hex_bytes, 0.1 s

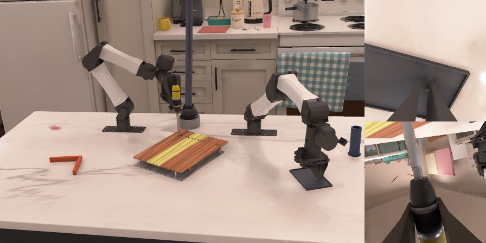R -65 694 1893, 34 18 -92, 94 -1 35, 32. L 436 851 1508, -8 100 -2, 28 0 -96, 11. Camera 1634, -2 38 93, 100 6 0

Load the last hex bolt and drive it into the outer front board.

8098008017FA7F67FEA2A8028158097F28007FBD94
